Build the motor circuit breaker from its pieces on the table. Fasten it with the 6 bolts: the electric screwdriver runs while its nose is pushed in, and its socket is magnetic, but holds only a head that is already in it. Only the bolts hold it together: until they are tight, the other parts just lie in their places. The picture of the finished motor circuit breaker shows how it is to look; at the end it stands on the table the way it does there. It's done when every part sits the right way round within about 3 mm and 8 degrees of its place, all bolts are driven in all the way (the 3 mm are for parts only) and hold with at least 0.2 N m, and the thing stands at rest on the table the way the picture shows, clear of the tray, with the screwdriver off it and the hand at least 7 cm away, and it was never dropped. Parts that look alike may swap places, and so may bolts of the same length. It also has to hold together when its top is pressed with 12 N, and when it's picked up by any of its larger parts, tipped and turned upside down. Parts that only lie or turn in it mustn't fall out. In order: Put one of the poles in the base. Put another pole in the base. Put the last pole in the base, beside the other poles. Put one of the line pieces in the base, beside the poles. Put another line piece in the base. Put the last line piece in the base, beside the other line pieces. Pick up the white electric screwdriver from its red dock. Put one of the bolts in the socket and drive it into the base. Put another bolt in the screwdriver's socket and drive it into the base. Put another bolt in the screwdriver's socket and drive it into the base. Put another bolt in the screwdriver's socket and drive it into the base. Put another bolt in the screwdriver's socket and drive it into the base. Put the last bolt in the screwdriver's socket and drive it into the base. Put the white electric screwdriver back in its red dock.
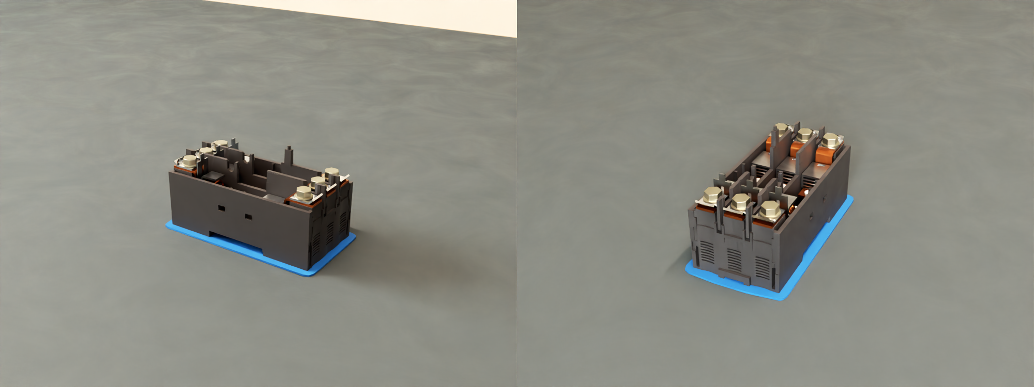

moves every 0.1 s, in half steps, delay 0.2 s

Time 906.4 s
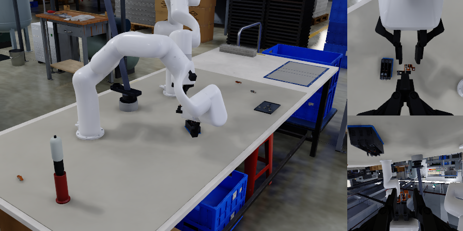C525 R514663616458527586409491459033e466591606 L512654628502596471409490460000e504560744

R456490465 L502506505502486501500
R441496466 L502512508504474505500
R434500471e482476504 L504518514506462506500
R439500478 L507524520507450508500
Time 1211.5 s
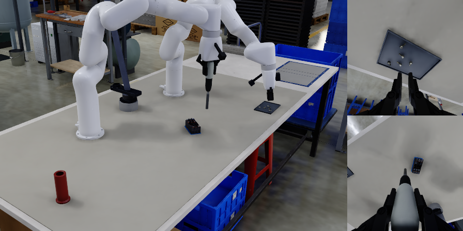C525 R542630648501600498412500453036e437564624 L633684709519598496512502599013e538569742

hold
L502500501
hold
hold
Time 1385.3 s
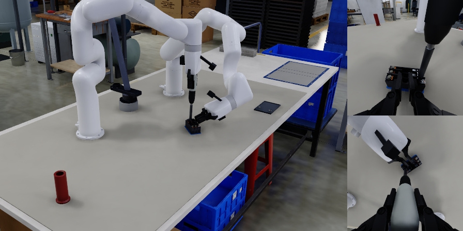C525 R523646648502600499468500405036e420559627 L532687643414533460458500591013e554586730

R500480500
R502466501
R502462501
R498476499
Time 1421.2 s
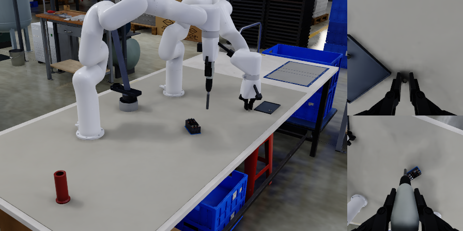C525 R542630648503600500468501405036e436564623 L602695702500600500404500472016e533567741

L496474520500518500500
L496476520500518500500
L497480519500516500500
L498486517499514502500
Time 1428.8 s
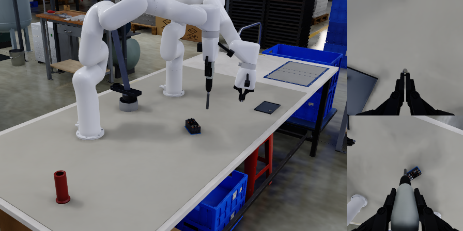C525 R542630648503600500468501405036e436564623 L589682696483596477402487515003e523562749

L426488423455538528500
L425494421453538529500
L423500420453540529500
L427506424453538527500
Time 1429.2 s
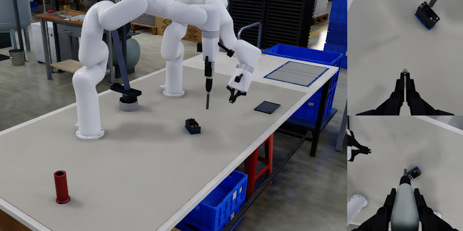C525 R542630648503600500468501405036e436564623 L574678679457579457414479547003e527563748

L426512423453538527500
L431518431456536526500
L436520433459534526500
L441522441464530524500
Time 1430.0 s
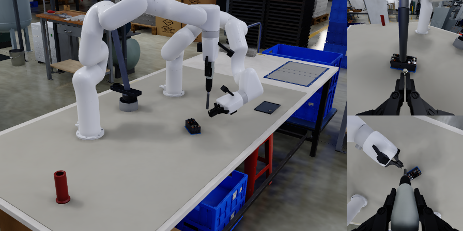C525 R542630648503600500468501405036e436564623 L547683652414529457454497589003e555585736

hold
hold
hold
hold
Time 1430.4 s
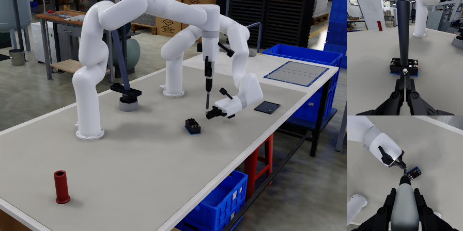C525 R542630648503600500468501405036e436564623 L545685650412525459458501591003e559590733

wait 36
R500502500
R499506502
R499508502
R499508502
R500510500
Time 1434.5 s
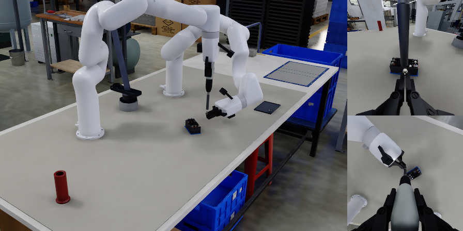C525 R542631648503600500468501405036e436564623 L545685650412525459458500591003e558590734

R500510500
R500506500
hold
R500500500
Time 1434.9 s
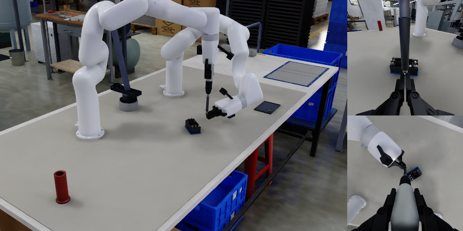C525 R542634648503600500468501405036e436564623 L545685650412525459458500591003e558590734

hold
R500502500
R500502500
R500502500
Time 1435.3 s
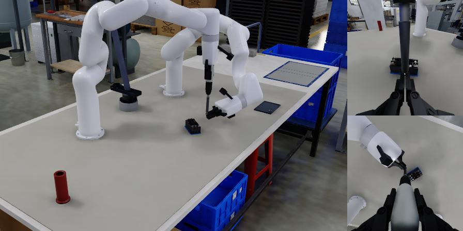C525 R542634648503600500468501405036e436564623 L545685650412525459458500591003e558590733

R500504500
R500498500
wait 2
R500498500
hold
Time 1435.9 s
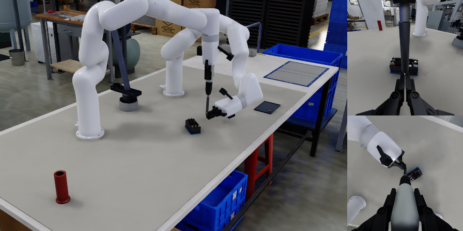C525 R542634648503600500468501405036e436564623 L545685650412525459458500591003e558590733

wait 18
R498500499500502500500
R498500499500504500500
R498498499500514500500
R500496500499522502500
R500498500
R500500500500496500500
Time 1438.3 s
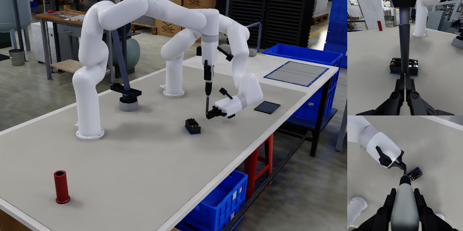C525 R542635648504600500464501407036e436564623 L545684650412525459458500591003e558590733

R499500497500480500500
R498500499499470502500
R500502500499468502500
R500502500499470502500
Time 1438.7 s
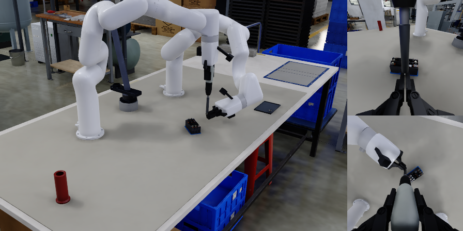C525 R542635648504600500464501407036e436564623 L545685650412525459458500591003e558590733

R500502500499480502500
R498500499500490500500
R498500499
hold
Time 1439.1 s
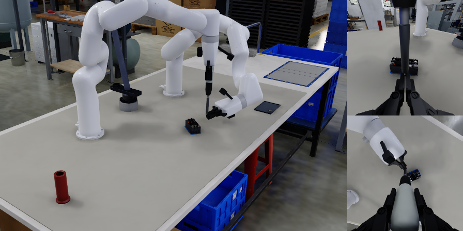C525 R542635648503600500484501401036e436564623 L545685650412525459458500591002e558590733

hold
hold
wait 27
L500498500500500500514
L500500500500500500507
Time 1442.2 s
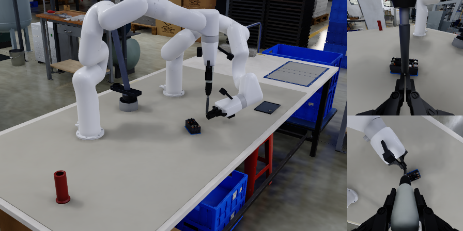C525 R542635648504600501485501401036e436564623 L545685650412525459458500591002e558590733

hold
hold
hold
hold
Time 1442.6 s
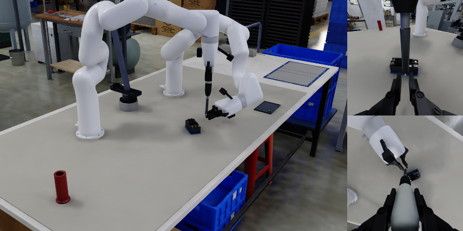C525 R542636648503600500485501401036e436564623 L545685650412525459458500591012e558590733

R500492500
R493490501
R485488503
R470492504
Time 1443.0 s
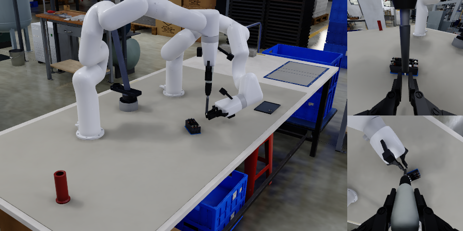C525 R542635648503600501485501401036e436564623 L545685650412525459458500591013e558590733

R460496503
R452500504 L498500499
R451508503 L495498497
R457510504 L485498494501500498500
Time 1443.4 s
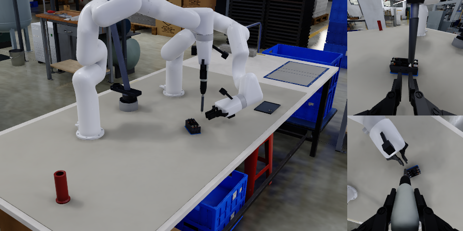C525 R535634648504600500485501401036e430561624 L545685650412525459458500591013e558590733

R467512502499500502500 L476496489503500495500
R481510501 L467498485504500493500
R490508501 L463498480502500492500
R497504501 L459500483503500495500
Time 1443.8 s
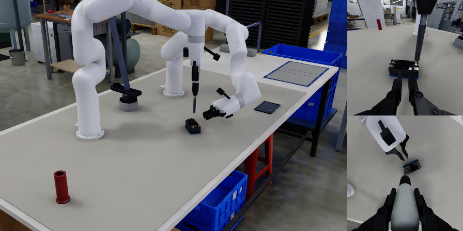C525 R526637649503600500485501401036e421559627 L541684648413528460458500591013e557589733

L468500483504500493500
L475506487503500495500
L481508490500500496500
L490514497
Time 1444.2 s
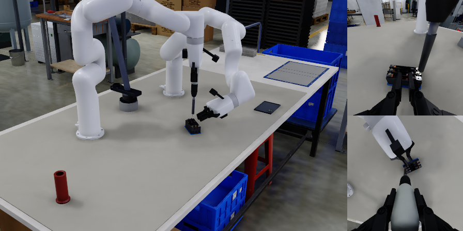C525 R526638649503600500485501401036e421559627 L534684644414533461458500591013e553585731

L495510497
L498508499
hold
L502504501
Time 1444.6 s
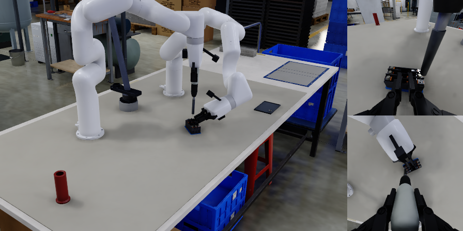C525 R526638649503600500485501401036e421559627 L531687643415534460458501591013e553585730

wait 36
R500500500
R500502500
R500506500
R502508501
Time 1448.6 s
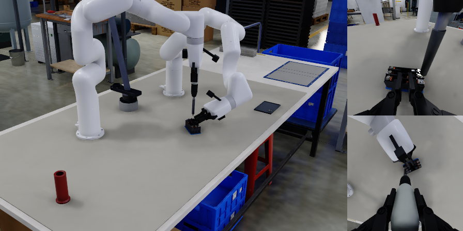C525 R526638649503600500485501401036e421559627 L531687643414533460458501591013e553586730

R502510501
R502508501
R501508498
R501508498
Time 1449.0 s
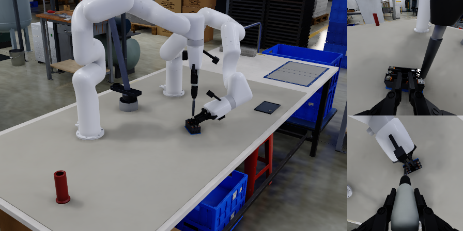C525 R526640649503600500485501401036e421559627 L531687643414533460458501591013e553586730

R501506498
R500504500
hold
R502500501
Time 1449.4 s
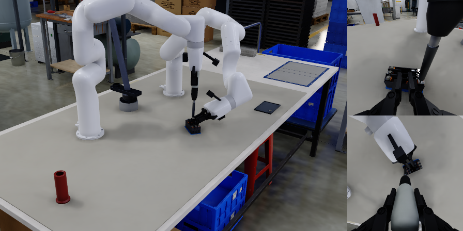C525 R526642649503600500485501401036e422559626 L531687643414533460458501591013e553586730

R502500501
R502502501
R500504500
R500504500
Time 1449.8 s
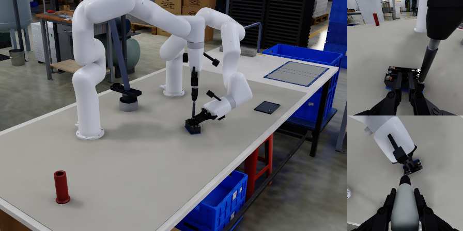C525 R526643649503600500485501401036e422559626 L531687643414533460458501591013e553586730

R500504500
R500502500
R500502500
R500498500 L500500500500500500500
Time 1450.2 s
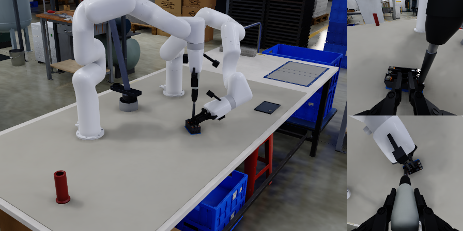C525 R526644649503600500485501401036e423560626 L531687643414533460458501591013e553586730

hold
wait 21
R500502500
R500506500
R500510500
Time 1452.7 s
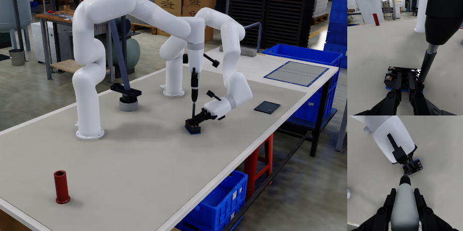C525 R526644649503600500485501401036e423560626 L531687643414533460458501591013e553586730

R498512499
hold
R498510499
R498512499
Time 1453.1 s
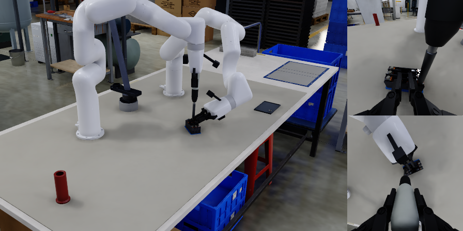C525 R527644649503600500485500401036e423560626 L531687643414533460458501591013e553586730

hold
R498512499
hold
R498512499
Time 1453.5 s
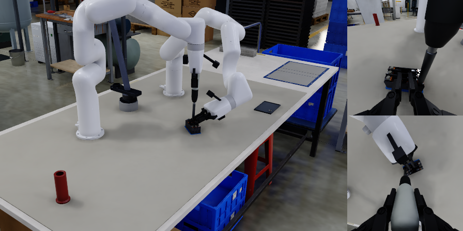C525 R527645649503600500485501401036e423560626 L531687643414533460458501591013e553586730

hold
R500512500
hold
R498512499
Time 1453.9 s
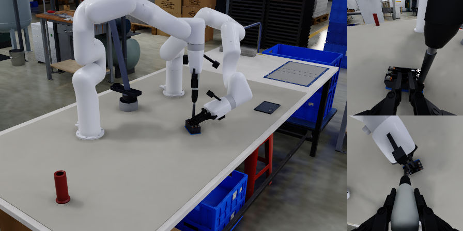C525 R527645649503600500485501401036e423560626 L531687643414533460458501591013e553586730

hold
R498514499
hold
hold
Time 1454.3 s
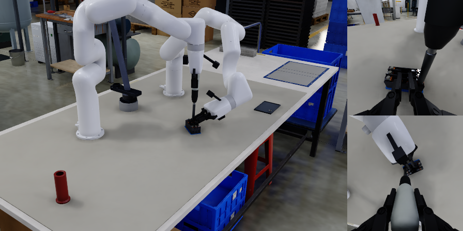C525 R527645649503600500485500401036e423560626 L531687643414533460458501591013e553586730

hold
hold
hold
R498512499
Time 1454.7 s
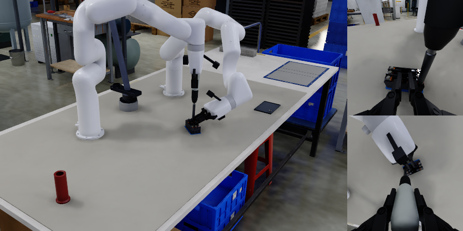C525 R527645649502600500485500401036e423560626 L531687643414533460458501591013e553586730

hold
R498512499
R498514499
hold
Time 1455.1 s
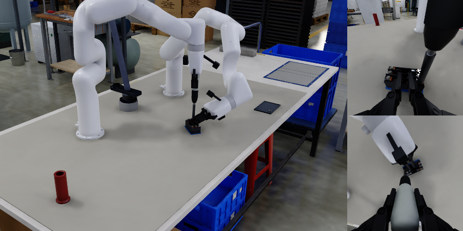C525 R527645649502600500485500401036e423560626 L531687643414533460458501591013e553586730

hold
hold
hold
hold
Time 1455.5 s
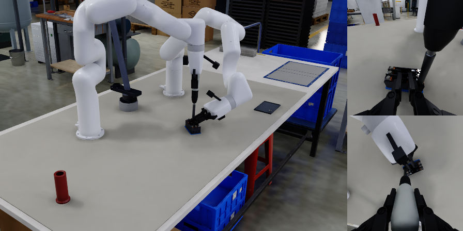C525 R527646649502600500485500401036e424560626 L531687643414533460458501591013e553586730

hold
hold
R498512499
R498514499
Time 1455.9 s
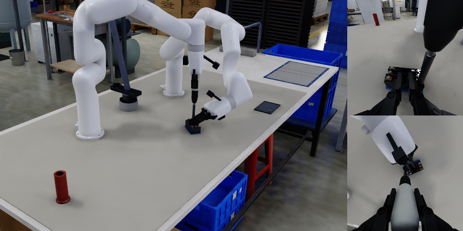C525 R527646649502600500485500401036e424560626 L531687643414533460458501591013e553586730

hold
hold
hold
hold
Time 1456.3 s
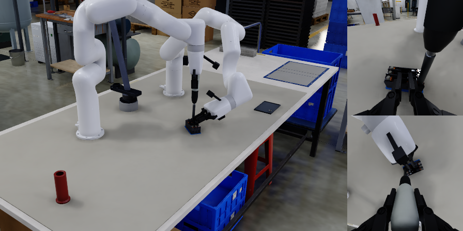C525 R527646649503600500486500401036e424560626 L531687643414533460458501591013e553586730

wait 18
L500502500
R498512499 L500504500
R500510500
R500506500
R498500499
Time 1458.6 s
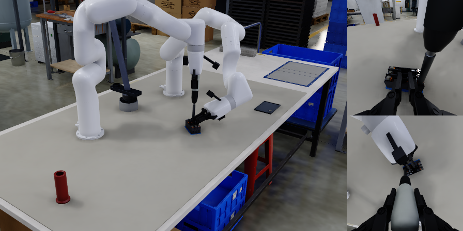C525 R527646649503600500485500401036e424560626 L531687643414533460458501591013e553586730

R498494499
R498488499
R500478500
R502464501
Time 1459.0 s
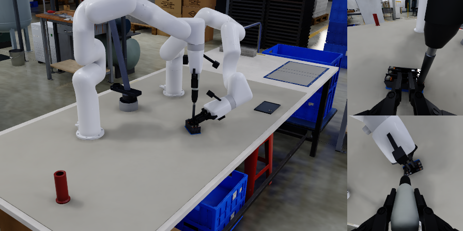C525 R527645649503600500485501401036e423560626 L531687643414533460458501591013e553586730

R502464501
R500476500
R501484498
hold
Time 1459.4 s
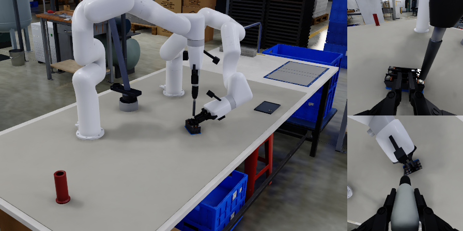C525 R527640649503600500485501401036e422559627 L531687643414533460458501591013e553586730

hold
R500498500
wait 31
L502500501
L504496502
L509488505
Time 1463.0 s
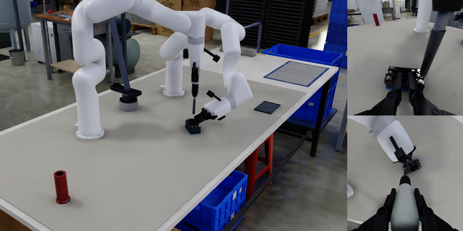C525 R527638649503600500485501401036e421559627 L531687643414533460458501591013e553586730

L518478510503496499500
L529472513509490500500
L545472522515480501505
L559476530521470502500
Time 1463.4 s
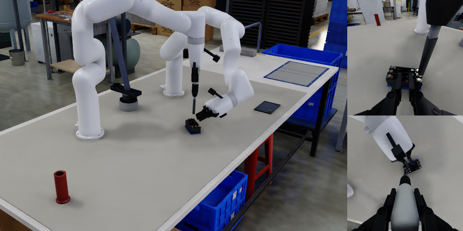C525 R527638649503600500485501401036e421559627 L534683644415534459456499590013e552584731

R502496501 L569480537528462504500
R507492499 L575484543535454503500
R516486500 L586490547539446503497
R526480498 L586494547541444504500
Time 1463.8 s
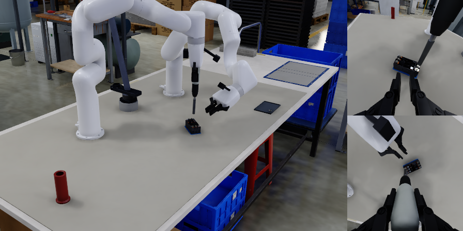C525 R527638649503600500485501401036e422559627 L547678651426541447436483575018e547576738

R533476498499500497500 L585496548541444504500
R539474496 L587496549544444503500
R540474494 L586500551544444503500
R537478495 L587504549542444502500
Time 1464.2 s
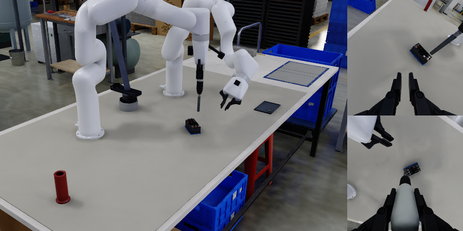C525 R533633649504600500485500401036e426560625 L566677662450558436413463534015e536568744

R531480497 L589506550544442503500
R523486499 L591506550544442503500
R514490499 L592508545542444502500
L593510546545444501500
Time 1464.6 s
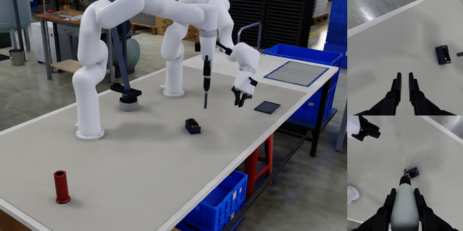C525 R540629648504600500485500401036e433563624 L585678673475577442412457482015e530564747

L589512546545446501500
R500498500 L587514549545444501500
L583518552544444503500
L583520552542446502500
